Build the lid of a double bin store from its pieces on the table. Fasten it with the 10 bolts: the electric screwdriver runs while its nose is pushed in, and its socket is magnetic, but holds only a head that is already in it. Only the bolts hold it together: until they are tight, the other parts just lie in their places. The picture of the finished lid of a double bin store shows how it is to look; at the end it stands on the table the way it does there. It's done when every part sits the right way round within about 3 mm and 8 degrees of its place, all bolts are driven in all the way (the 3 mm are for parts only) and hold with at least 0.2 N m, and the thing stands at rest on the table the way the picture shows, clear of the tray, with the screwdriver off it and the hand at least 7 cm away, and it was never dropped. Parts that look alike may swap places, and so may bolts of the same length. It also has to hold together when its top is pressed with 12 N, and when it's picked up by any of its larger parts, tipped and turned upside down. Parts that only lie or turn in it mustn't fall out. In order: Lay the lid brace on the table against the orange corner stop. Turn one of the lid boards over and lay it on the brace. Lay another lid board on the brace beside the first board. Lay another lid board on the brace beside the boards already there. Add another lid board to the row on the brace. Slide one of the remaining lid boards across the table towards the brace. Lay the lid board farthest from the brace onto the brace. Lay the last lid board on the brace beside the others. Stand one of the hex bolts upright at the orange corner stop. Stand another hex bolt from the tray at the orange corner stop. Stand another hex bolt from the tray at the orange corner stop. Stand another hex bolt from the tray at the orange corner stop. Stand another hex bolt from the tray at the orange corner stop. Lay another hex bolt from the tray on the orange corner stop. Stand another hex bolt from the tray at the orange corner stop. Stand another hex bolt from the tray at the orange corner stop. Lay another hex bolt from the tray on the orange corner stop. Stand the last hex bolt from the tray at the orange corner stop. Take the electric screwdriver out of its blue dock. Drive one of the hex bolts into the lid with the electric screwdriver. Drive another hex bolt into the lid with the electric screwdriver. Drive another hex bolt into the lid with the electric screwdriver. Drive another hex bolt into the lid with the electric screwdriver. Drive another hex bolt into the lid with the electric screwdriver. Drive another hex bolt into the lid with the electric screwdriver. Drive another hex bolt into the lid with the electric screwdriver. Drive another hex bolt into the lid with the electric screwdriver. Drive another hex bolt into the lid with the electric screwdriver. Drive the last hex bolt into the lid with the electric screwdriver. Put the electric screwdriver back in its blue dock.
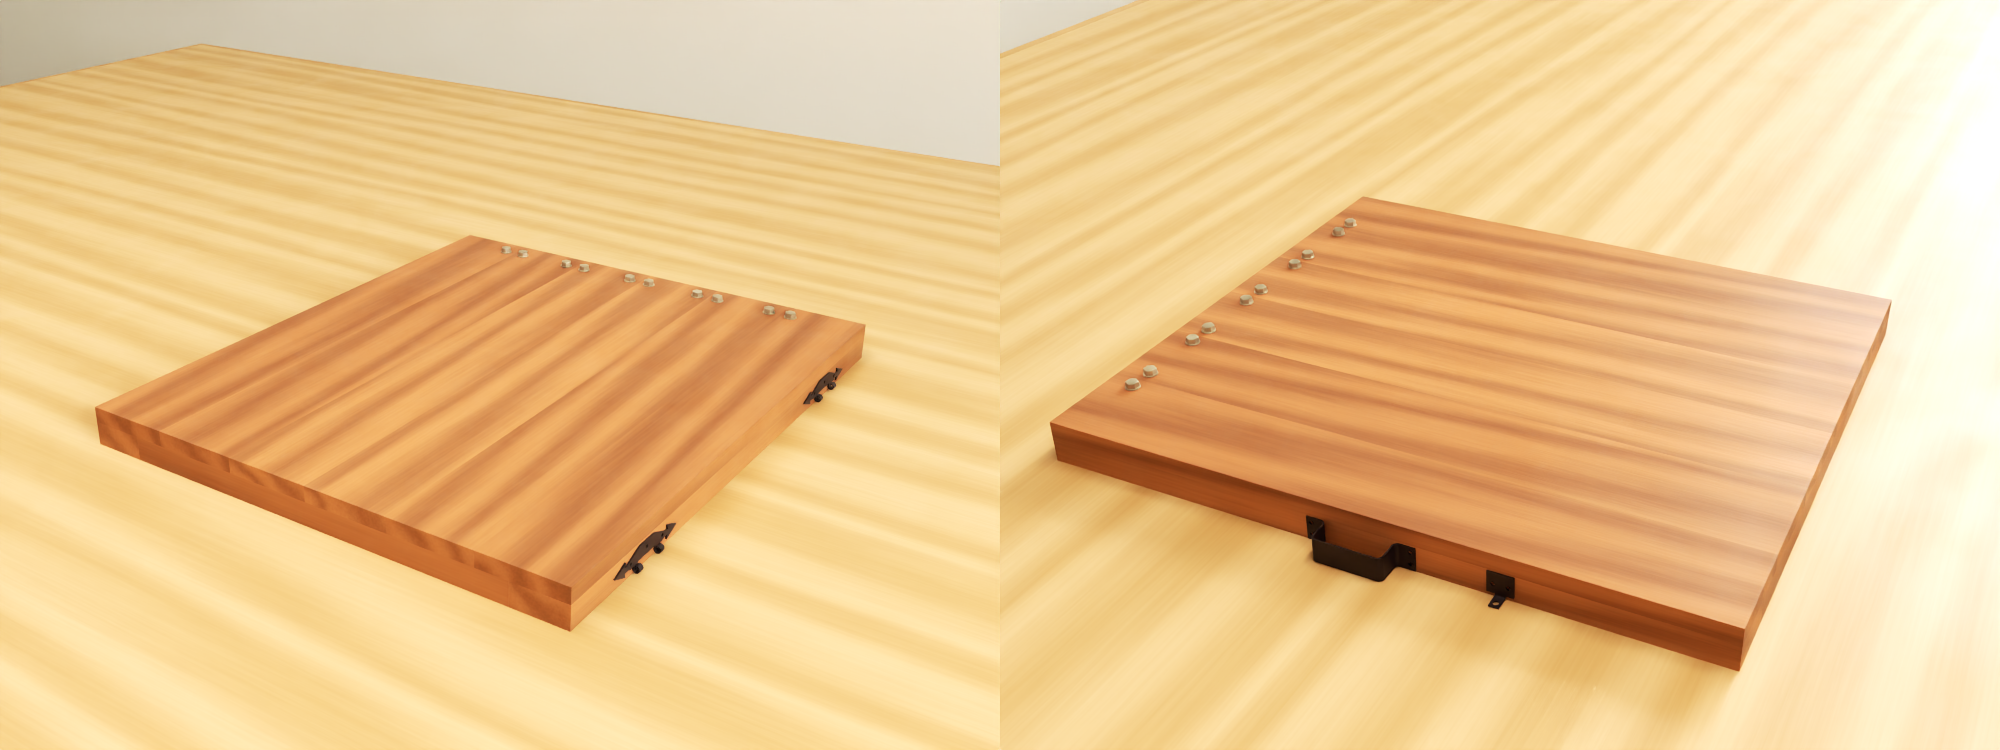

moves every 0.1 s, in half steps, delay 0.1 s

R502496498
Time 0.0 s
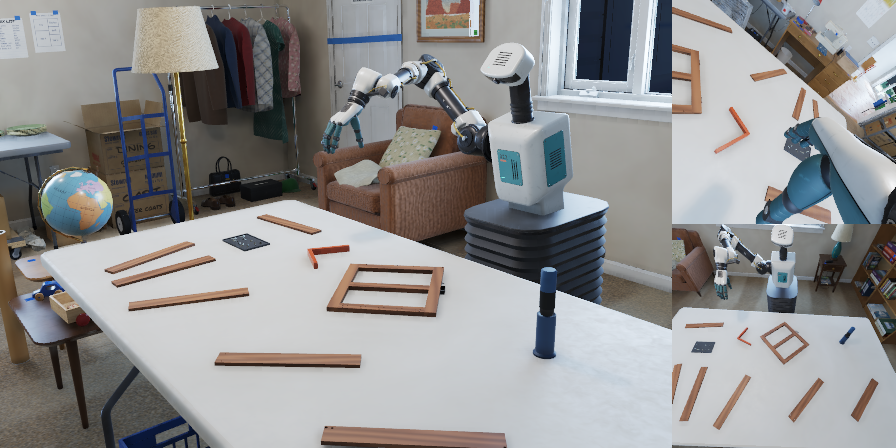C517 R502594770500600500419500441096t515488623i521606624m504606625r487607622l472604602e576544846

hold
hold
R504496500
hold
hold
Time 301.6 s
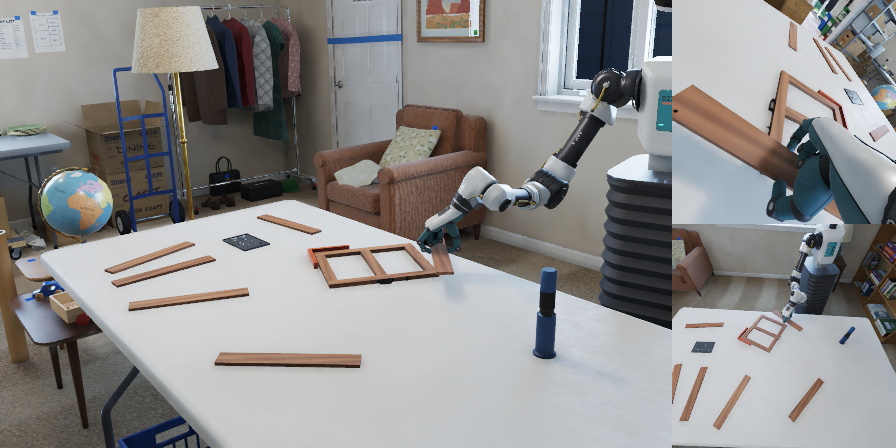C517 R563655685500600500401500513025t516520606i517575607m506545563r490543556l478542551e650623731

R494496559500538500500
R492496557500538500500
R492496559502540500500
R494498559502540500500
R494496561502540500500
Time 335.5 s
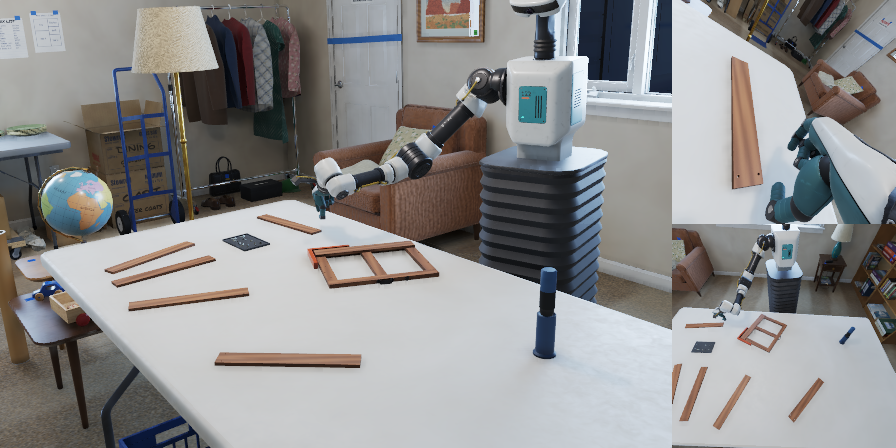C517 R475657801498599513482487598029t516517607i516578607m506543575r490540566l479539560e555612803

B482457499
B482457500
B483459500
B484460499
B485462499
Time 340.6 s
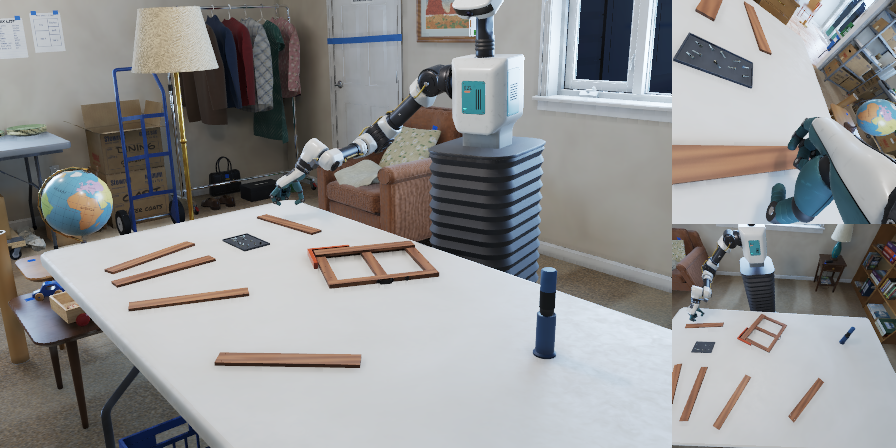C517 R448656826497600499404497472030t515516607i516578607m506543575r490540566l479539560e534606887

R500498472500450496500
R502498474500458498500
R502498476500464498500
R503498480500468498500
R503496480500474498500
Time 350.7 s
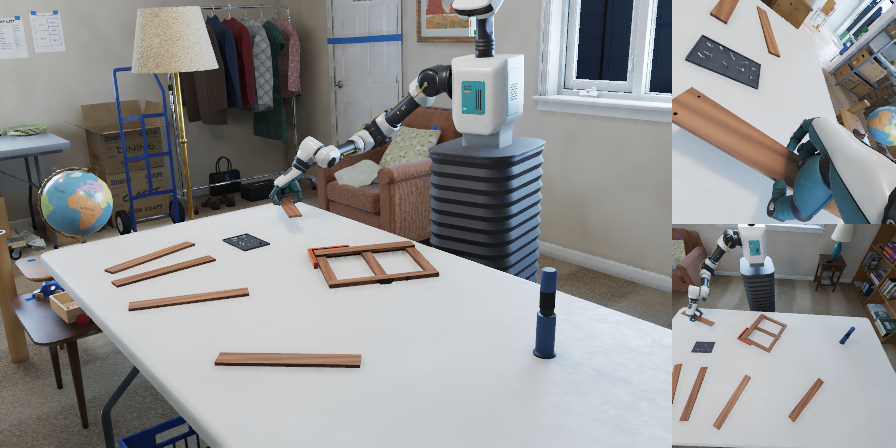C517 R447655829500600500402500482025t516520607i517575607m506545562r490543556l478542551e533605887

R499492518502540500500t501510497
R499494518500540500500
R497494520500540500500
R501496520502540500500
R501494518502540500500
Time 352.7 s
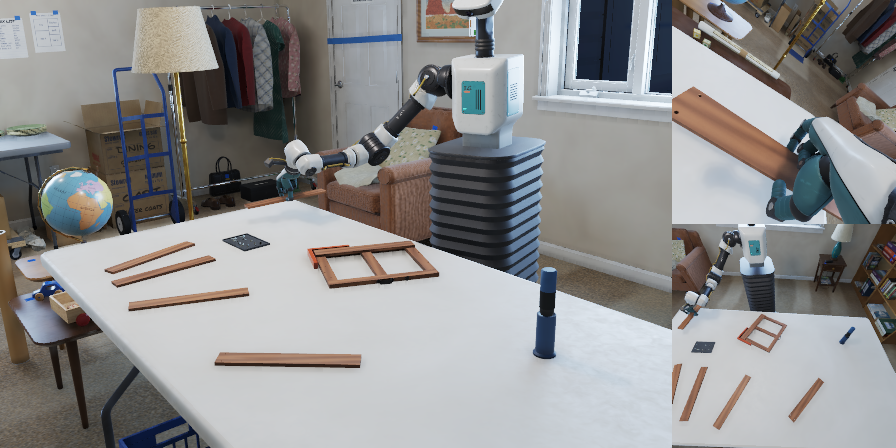C517 R445656847500600500460500592025t516520607i517574607m506545562r490543556l478542551e528612859

R501498510500516502500
R501498510502512502500
R503496510502508500500t501511497
R502496506500504500500
hold
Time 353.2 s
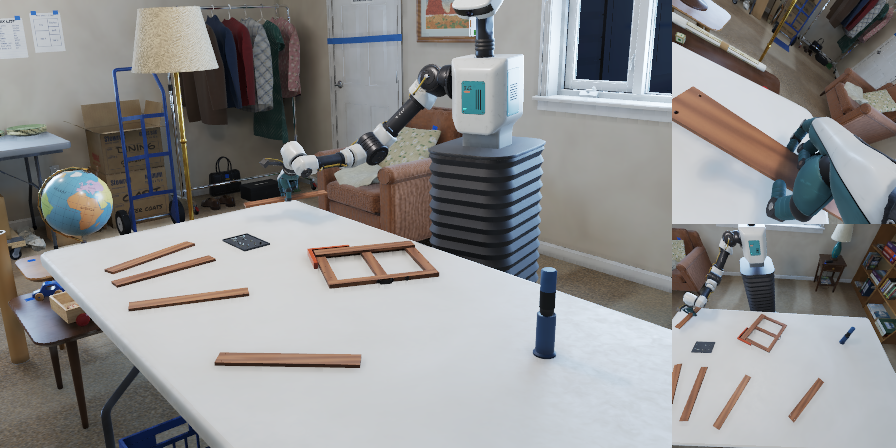C517 R445656849500600501471499596025t516520607i517574607m506545562r490543556l478542551e527611857

hold
hold
hold
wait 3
B501503500
B504509500
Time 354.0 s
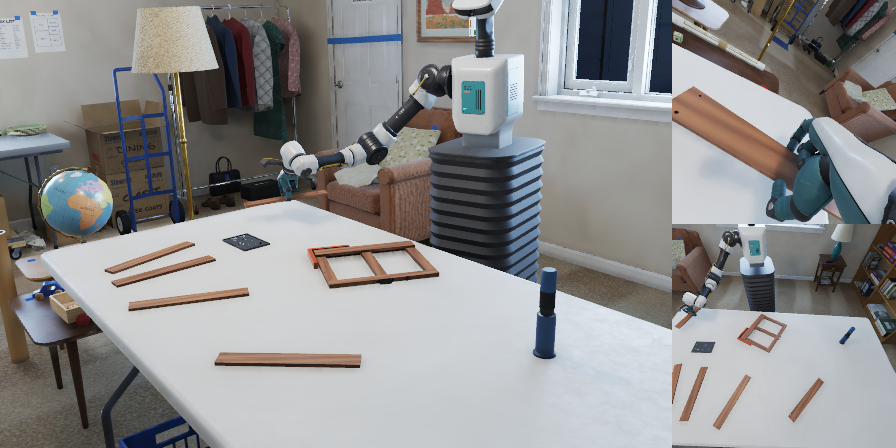C517 R445657850500600501471499596025t516520607i517574607m506545562r490543556l478542551e527611857

B507516500
B509523500
B512530500
B515537500
B517542500
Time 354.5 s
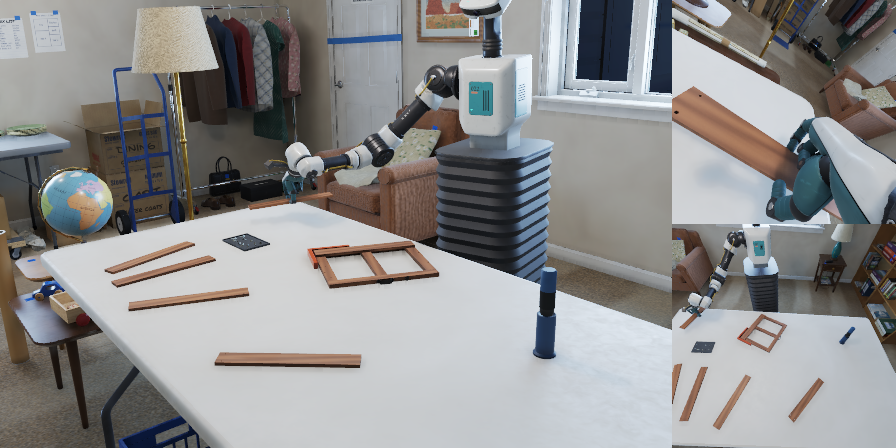C517 R452656837500600501471499596025t516520607i517574607m506545562r490543556l478542551e534612845

B519547500
B521552501
B522557501
B524560500
B525563500
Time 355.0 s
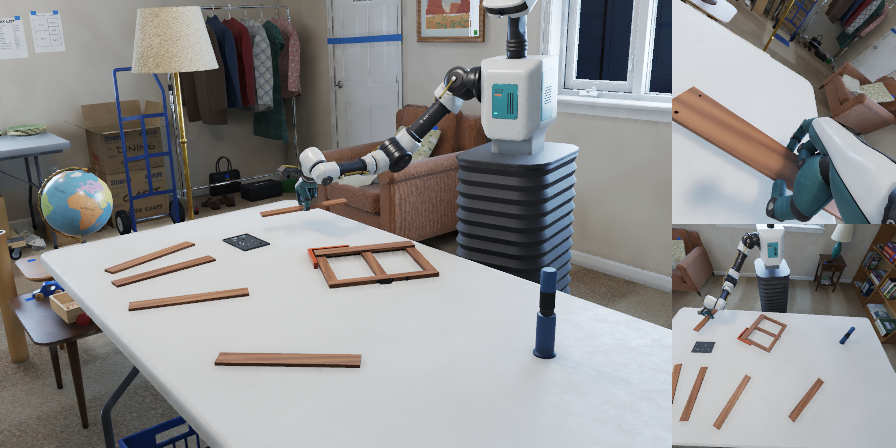C517 R467656810500600501471499596025t516520607i517574607m506545562r490543556l478542551e549612818

Ri501490496 B526566500
B527567500
B528568500
B527569501
B526567501
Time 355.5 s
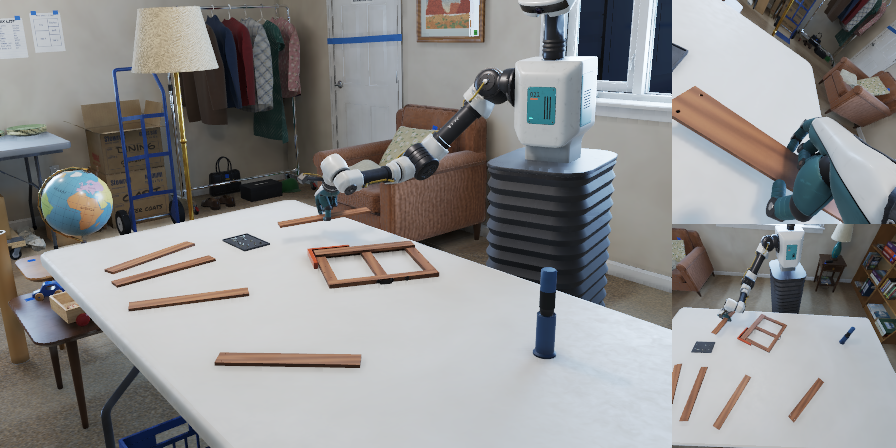C517 R485657776500600501471499596025t517520607i516574607m506545562r490543556l478542551e568611784

B526565500
B526563500
B524560500
B523558500
B521552500
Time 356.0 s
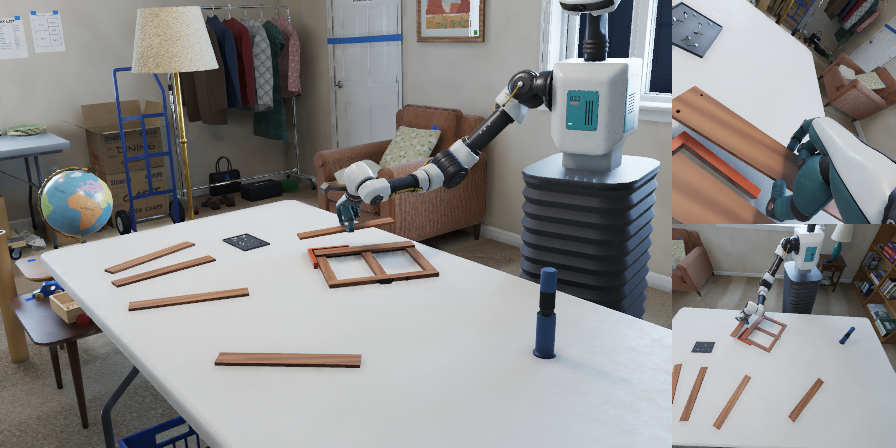C517 R502656744500600501471499596025t517520607i516574607m506545562r490543556l478542551e585611753

B519548501
B517542501
B514536500
B512530500
B509524500
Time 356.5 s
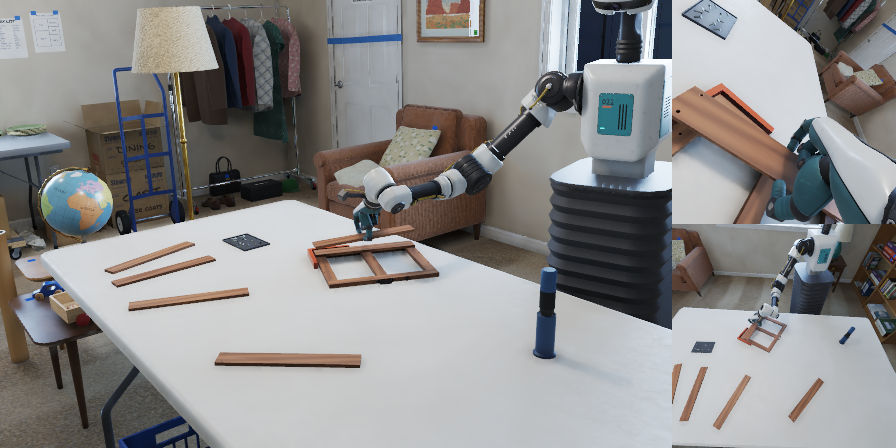C517 R514657724500600501470499596025t517520607i516574607m506545562r490543556l478542551e596611732

B507517500
B504510500
R502496500
hold
hold
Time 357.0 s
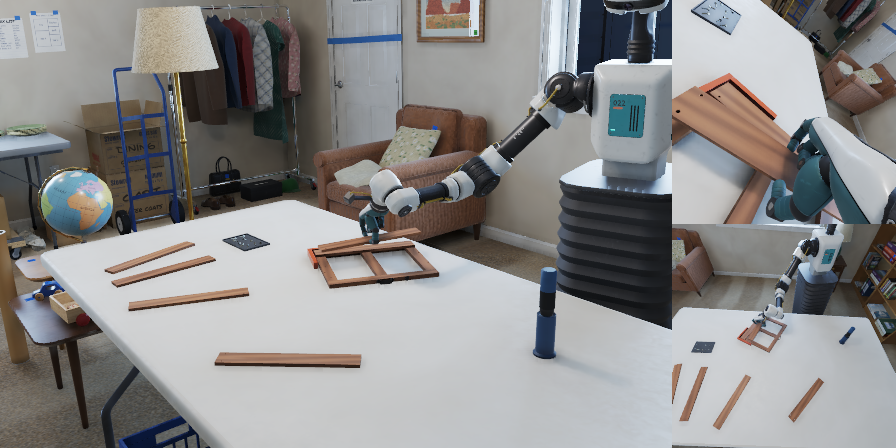C517 R516657719500600501470499596025t517520607i516574607m506545562r490543556l478542551e599611728

hold
hold
hold
hold
hold
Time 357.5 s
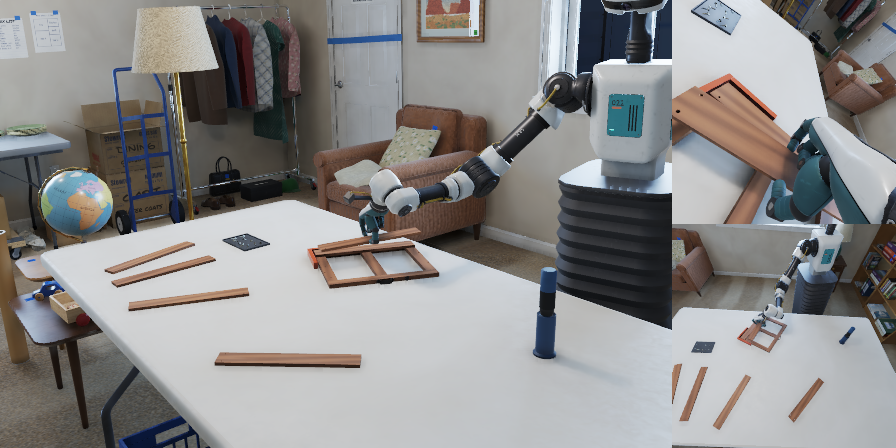C517 R516656719500600501470499596025t517520607i516574607m506545562r490543556l478542551e599611728

hold
Rt500511497
hold
hold
hold
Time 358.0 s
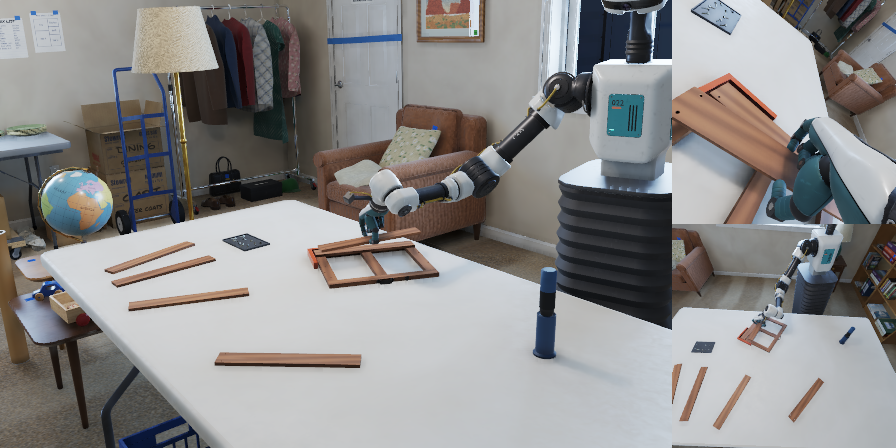C517 R516656719500600501470499596025t516520607i516574607m506545562r490543556l478542551e599611728

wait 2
R502502502
R502512504
R502520504500498500500
R502520502
R502518502
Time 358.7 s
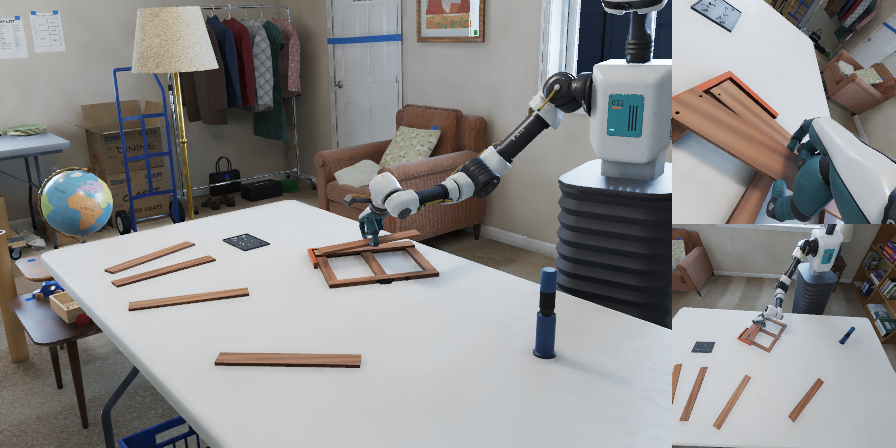C517 R516660720500600501470499595025t516520607i516574607m506545562r490543556l478542551e599612727

R502512500498500502500
R502506500
hold
R504498500
hold
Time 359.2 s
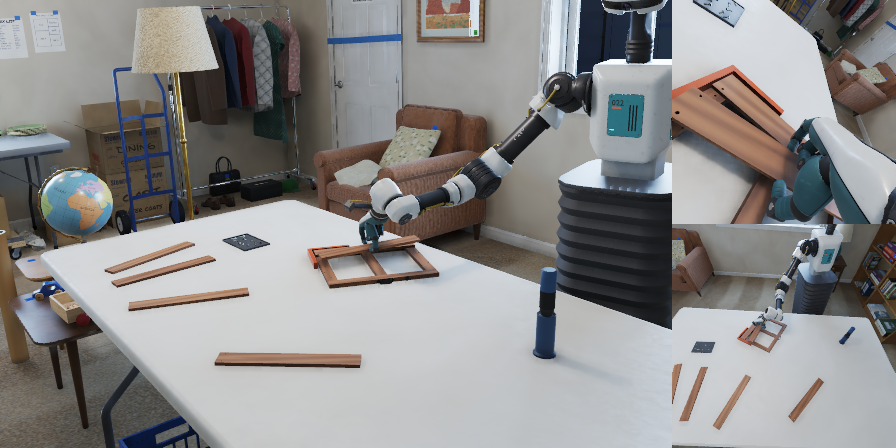C517 R516663720499600500470500595025t516520607i516574607m506545562r490543556l478542551e600613727

hold
hold
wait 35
R502500500
R504508498498500504500
R504516496498500506500
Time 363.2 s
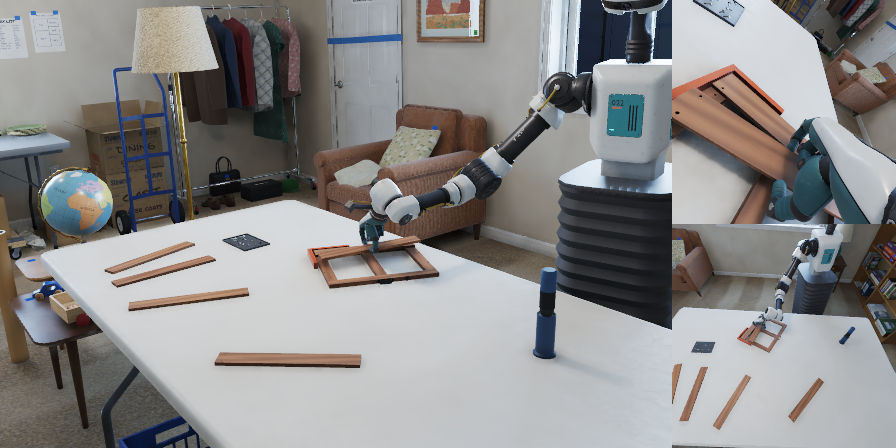C517 R516664720499600500470500595025t516520607i516574607m506545562r490543556l478542551e600613727

R502518498498498506500
R502516500
R502512500
R502506500500500502500
hold
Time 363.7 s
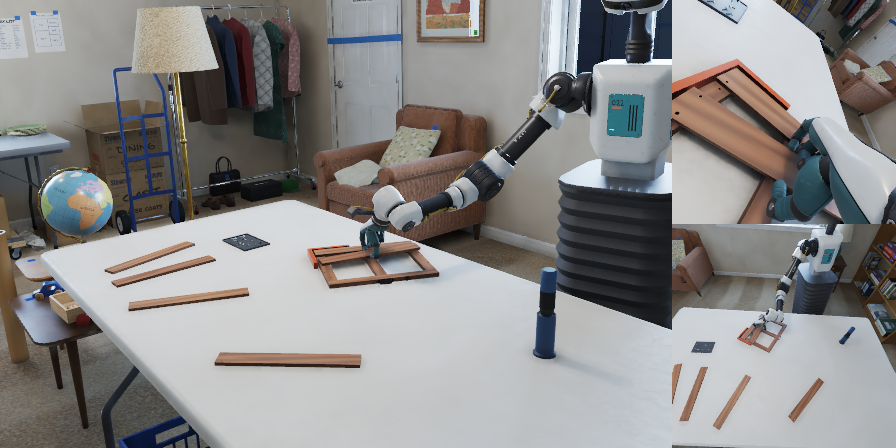C517 R516668719495600499469499595025t516520607i516574606m506545562r490543556l478542551e602614726

hold
hold
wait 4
Rt500506499i501494499
Rt500501500i500499500
Rt500498500i500502500
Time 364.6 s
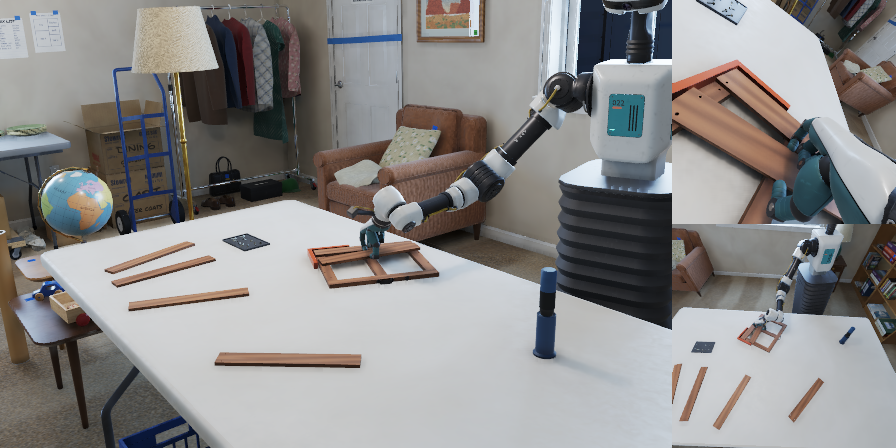C517 R516668719495600500469499595025t516519607i517574606m506545562r490543556l478542551e602614726

hold
Rt499499500
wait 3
R502496500502500500500
R504492500510502499500
R504490498516502499500
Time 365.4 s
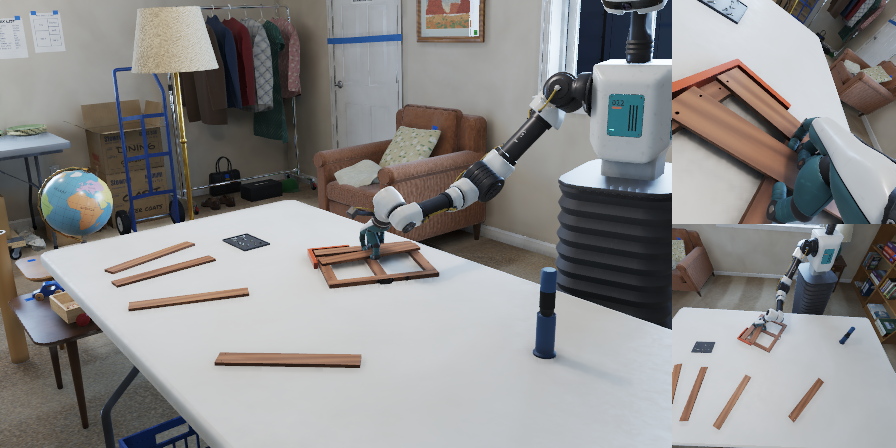C517 R516668719496600500469498595028t515517607i517576606m506545562r490543556l478542551e602615725

R504488496520500501500
R502490500516500501500t501500500
R502492506510504499500m500500501r500500501
R501494512504508500500m500499502r500499502l500499501
R501496514500510500500t500499500m500499505r500498504l500498503
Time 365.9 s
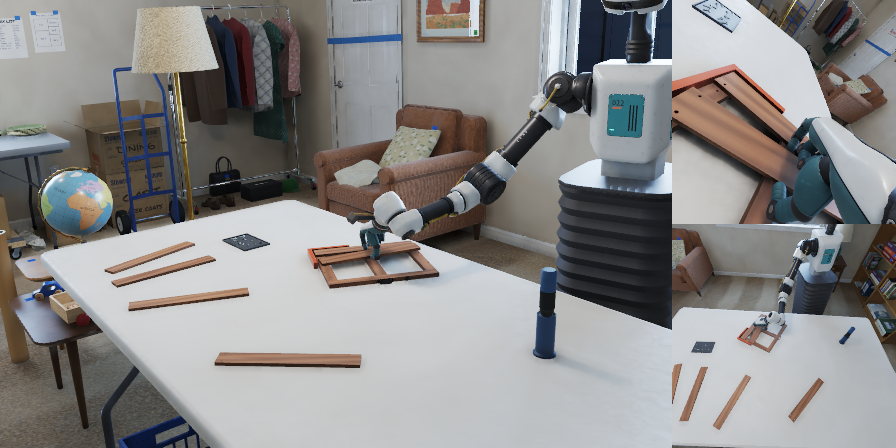C517 R516667721497599513472486595028t516517607i516576606m506545563r490542557l478542551e601614719

R501496516500510502500m500499504r500498502
R501496516500510500500r500500502
R501496514500510500500
R499494512500508500500
R501496510
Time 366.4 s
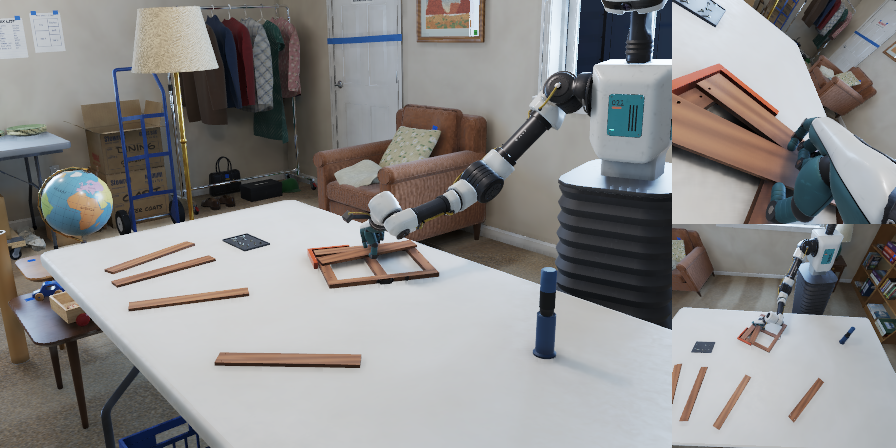C517 R515667724497599513480487597029t516516607i516576606m506544567r490541560l478540554e599612718

R502496504500502500500
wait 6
Ri500500501
hold
hold
hold
hold
hold
Ri499500499
hold
hold
Ri500500501m500500503r500499503l501500503
R502494498m500499505r500499504l501499504
R502492496m500500505r500499505l500499504
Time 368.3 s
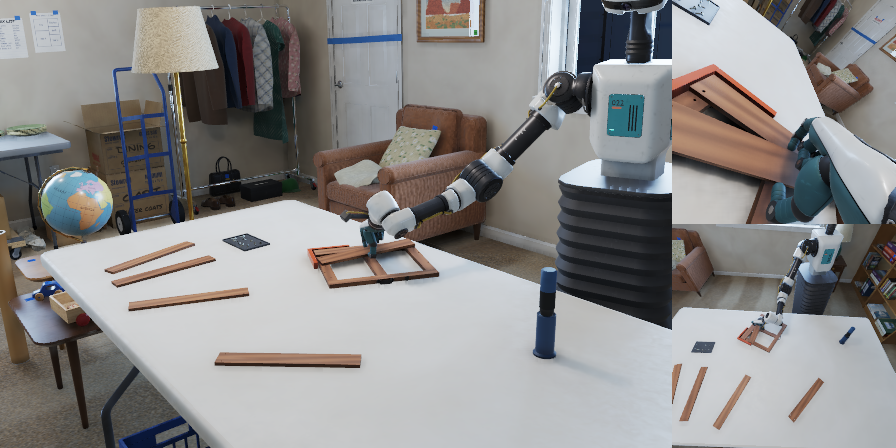C517 R515667724498599513481487597029t516516607i516577607m506544570r490541562l479540556e599612718

R503488492m500500504
R505482490m500500502
R505474488
R505470486l500500501
R505468488i500501500
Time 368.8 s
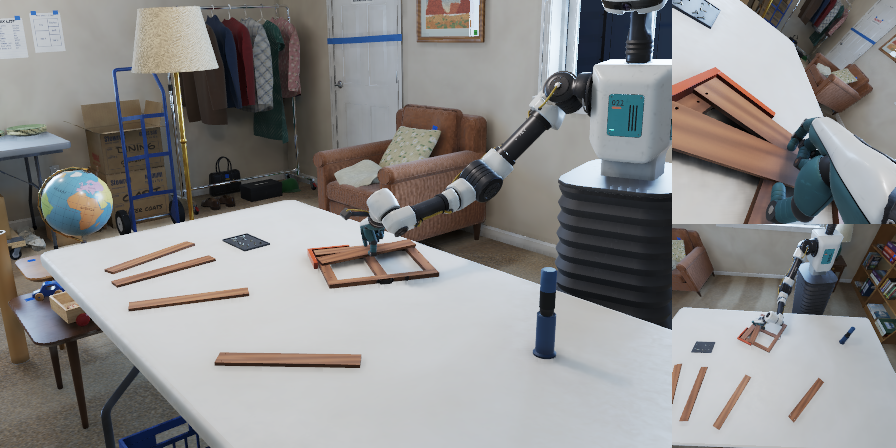C517 R516664722498599513481486597029t516516607i516577608m506543573r490540565l478539558e599612718

R505466490m500500501r500500501
R504470494
R504474496
R504482496
hold
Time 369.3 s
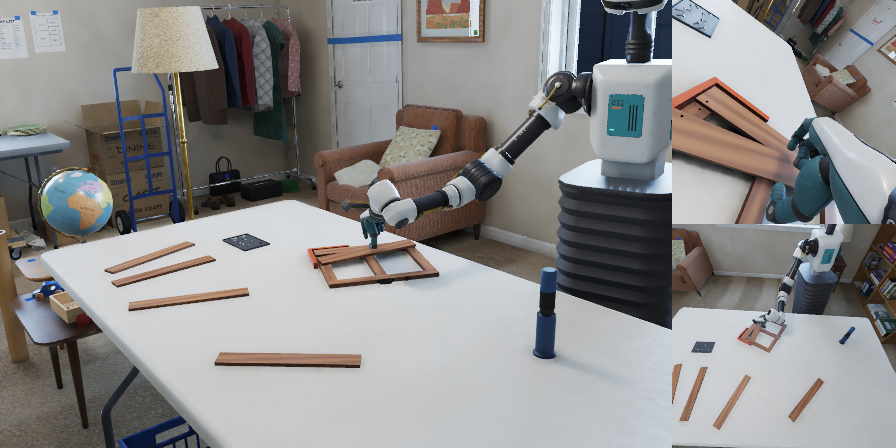C517 R516657720498599513481487597029t516516607i516578608m506543574r490540566l478539559e598612718

hold
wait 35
R502498502
R496504504
R488514505
R484522505
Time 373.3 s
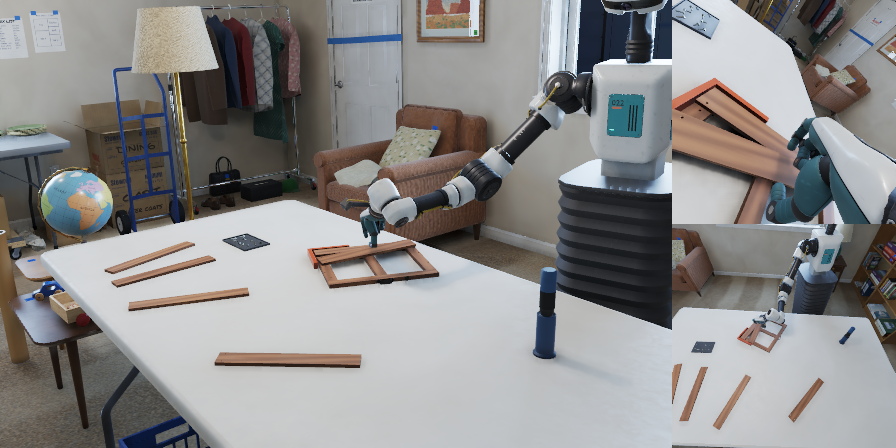C517 R515658720498599513481486597029t516516607i516578608m506543574r490540566l478539559e597611717

R486528505
R490526505
R496522502
R500516502
R502510502
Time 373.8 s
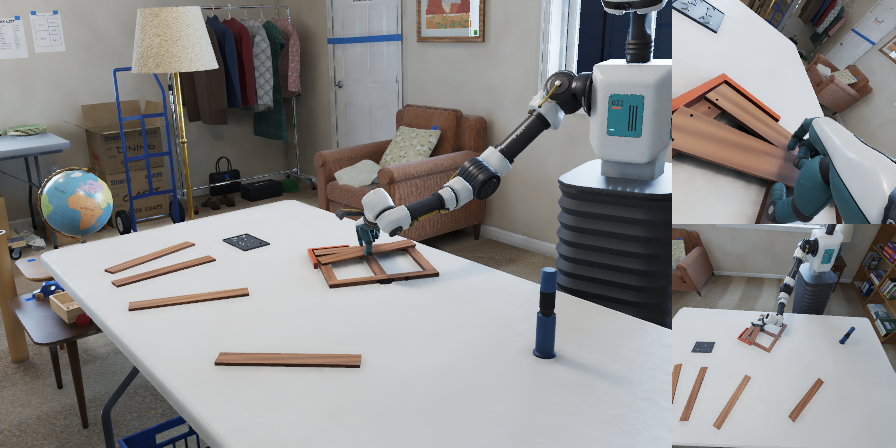C517 R512665721498599513481487597029t516516607i516578608m506543574r490540566l478539559e596609712

R502504502
hold
R504500500i500500501
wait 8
R504500504
R504502506i499500502
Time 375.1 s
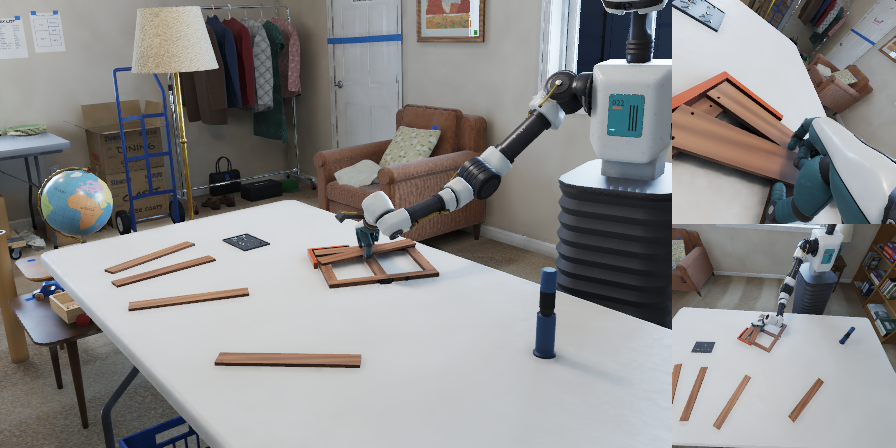C517 R512666721497599514481486597029t516516607i516577607m506543574r490540566l478539559e596609712

R504502506
R504502506
R505502508
R505502510
R503496510i500500499
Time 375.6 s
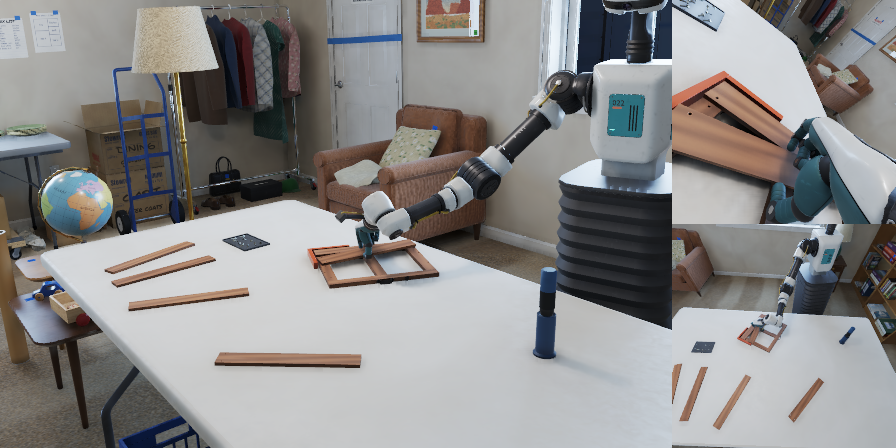C517 R512667723498599513481486597029t516516607i516577609m506543574r490540566l478539559e596609713

hold
R504496504
hold
hold
hold
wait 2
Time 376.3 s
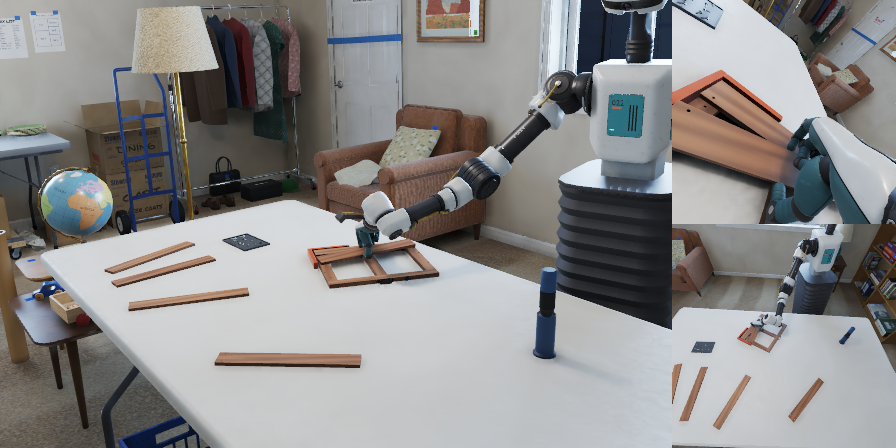C517 R512667724498599513481487597029t516516607i516577608m506543574r490540566l478539559e596609714

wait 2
R506490498
R509482489
R515472485
R517466483
R517464487
R515464491
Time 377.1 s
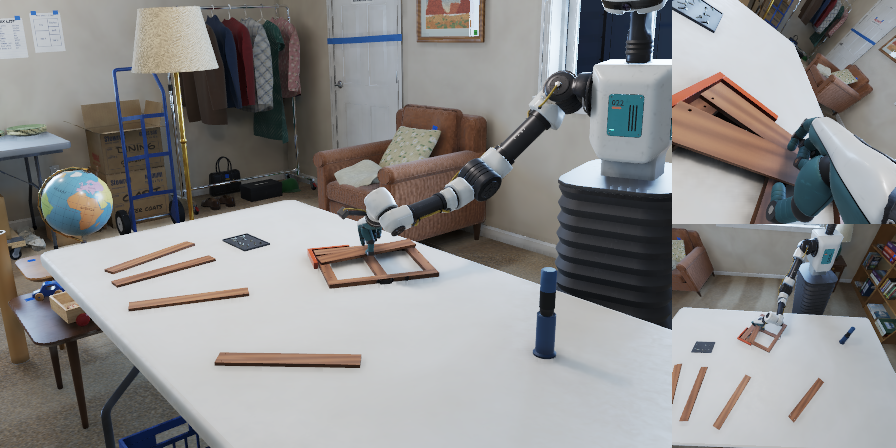C517 R514662721497599513481487597029t516516607i516577608m506543574r490540566l478539559e598611716

R516472493
R512478495
R508486497
R504492500500502500500
hold
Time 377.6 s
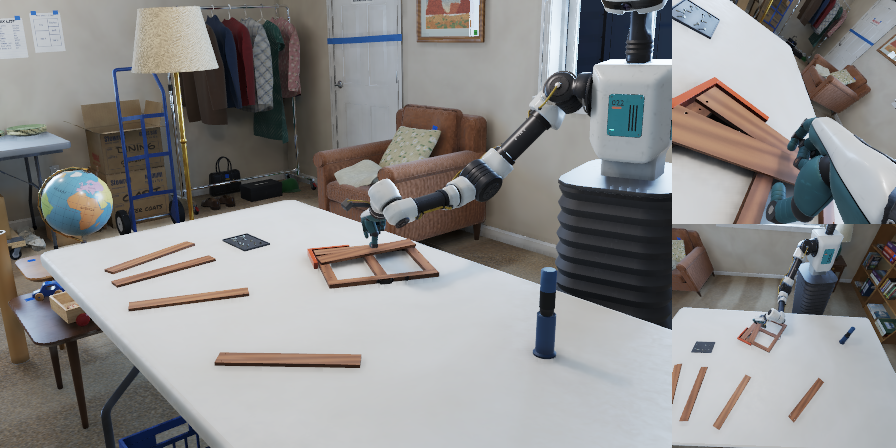C517 R517657720498599513481486597029t516516607i516577608m506543574r490540566l478539559e598612718

hold
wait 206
R502496500500498500500t500499500i500501500
R500500504498494500500
R499506510496490498500
R499512514496486498500
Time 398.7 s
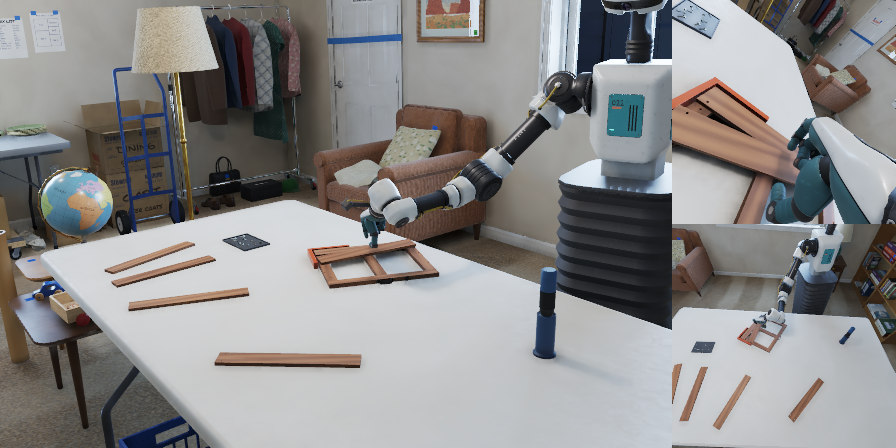C517 R516658720498599512478488597030t516516607i516578608m506543574r490540566l478539559e599612720

R497516514496482498500
R499520514496482498500
R501518512496484496500
R501520510496488498500
R499520508496492498500
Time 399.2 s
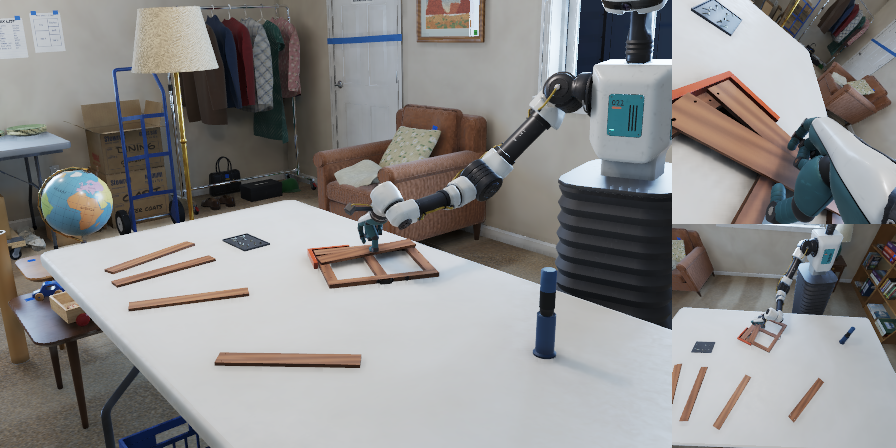C517 R515663723499600509465492593030t516516607i516578608m506543574r490540566l478539559e601613726

R500518506498496500500
R500510502500498500500
R502504500
hold
hold
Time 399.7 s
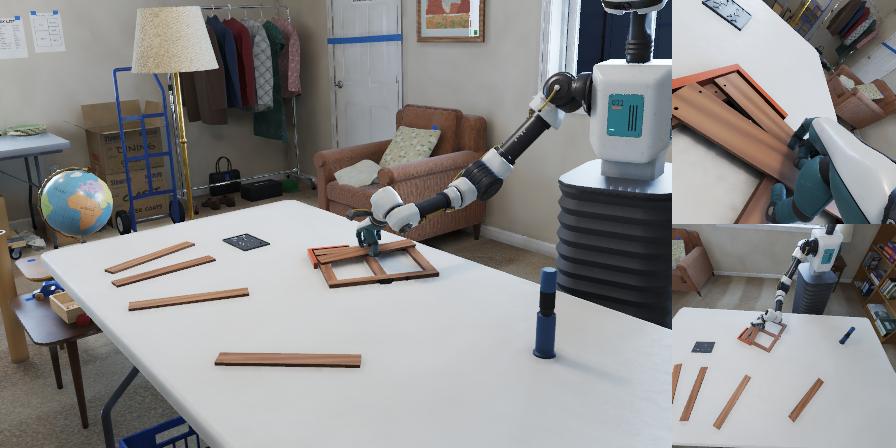C517 R515667724499600508463493592030t516516607i516578608m506543574r490540566l478539559e601614726

hold
hold
hold
hold
hold
hold
R502498500
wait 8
Rt500502500i500498500
Rt500505499i500495499m500500498r500500498l501501499
Rt500510499i501491498m500500497r500500497l501500497
Rt501512497i502488497m500500497l501500497
Rm500500497r500500497l500500497
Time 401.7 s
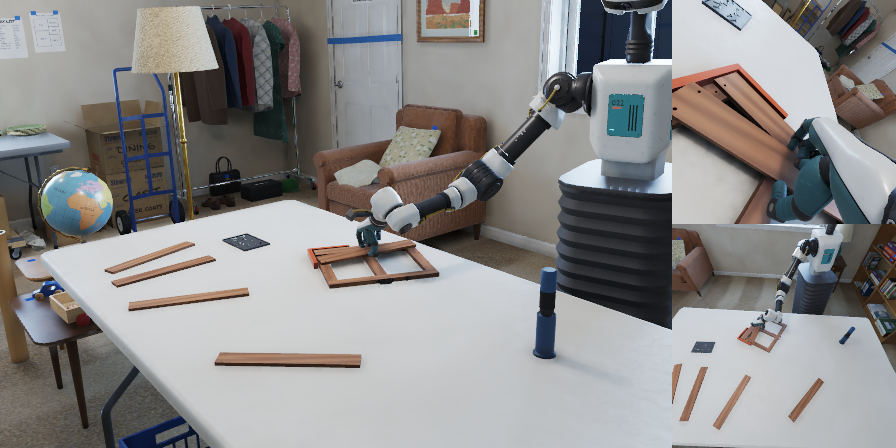C517 R515667724499600508463493592024t516520607i516575607m506543572r490540563l479539557e601614726

Rt501510497i501489497m500500497r500500497l500500498
Rm500500497l500500498
Rm500500497r500500497l500501498
Rm500500497l500501498
Rm500500497r500501497l500501498
Rm500500497l500501498
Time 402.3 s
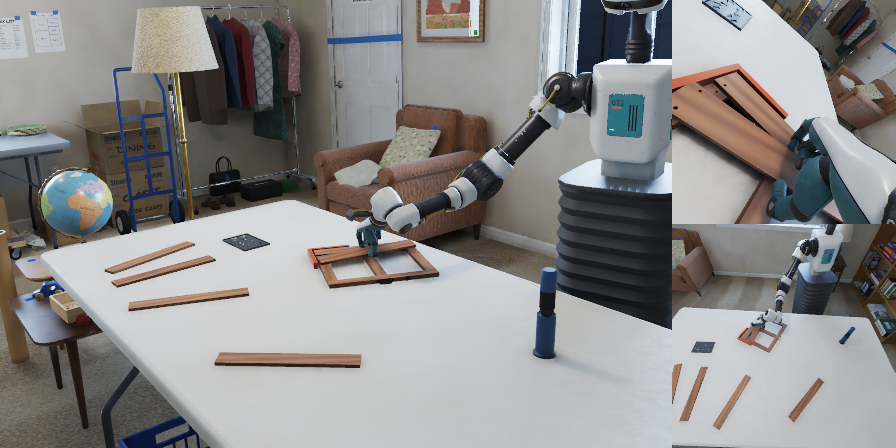C517 R515667724499600508463493592024t516520606i516575607m506544566r490540559l479540553e601614726

R502498500m500500497r500501498
Rm500501498
Rr500501499l500501499
Rm500501499
Rr499501499
Rr499501499
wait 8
R502496500
R502494500
R502488500
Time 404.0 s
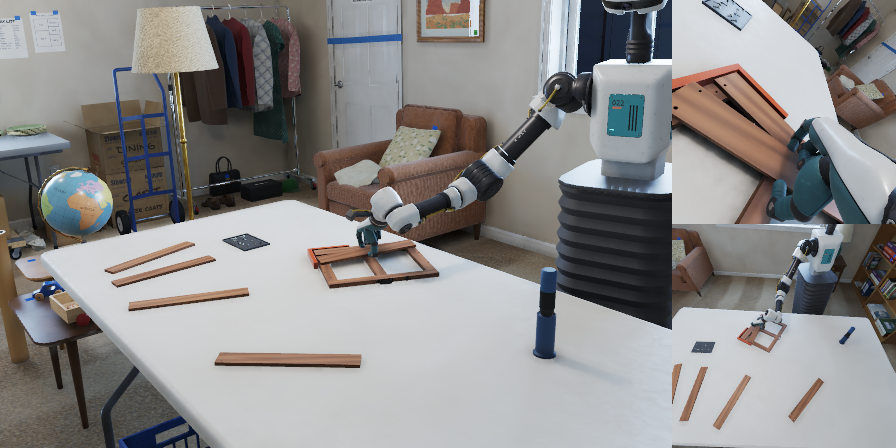C517 R515667724499600507463493592025t516520606i516575607m506545563r490543556l478542551e601614726

R502482500
R504480496498502500500
R507480487494504500500
R511484483492508501500
R511488481492510501500
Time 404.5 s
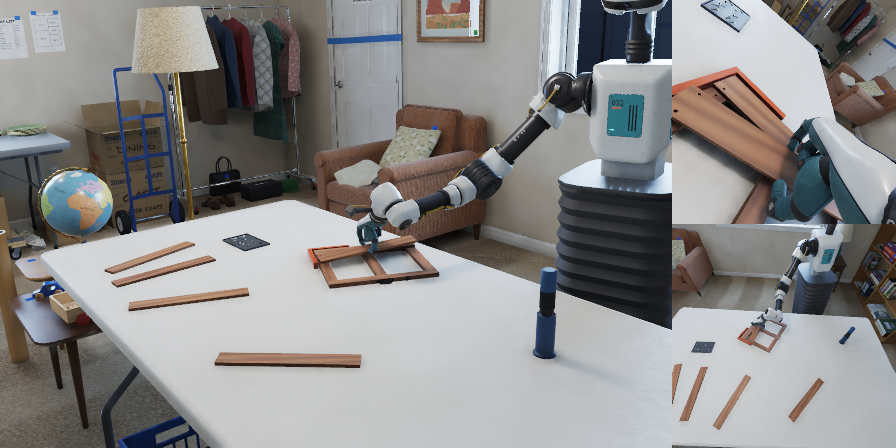C517 R515664722499600504465496594025t516520607i516575607m506545563r490543556l478542551e600613727

R509490483492508499500
R507492487494506498500
R506492494
hold
hold
